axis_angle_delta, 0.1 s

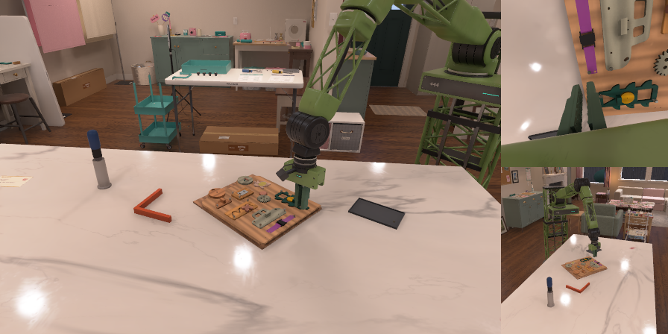R 995 -5 46, 6 6 -100, 18 -98 -5, 10. Base. Camera 1602 539 593, -54 -71 -45, -79 61 0

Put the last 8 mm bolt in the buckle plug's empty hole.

position: -2.6 2.6 0.5; rotation: 0.04 0.98 0.19 9.4
base: 0.0 0.0 0.0
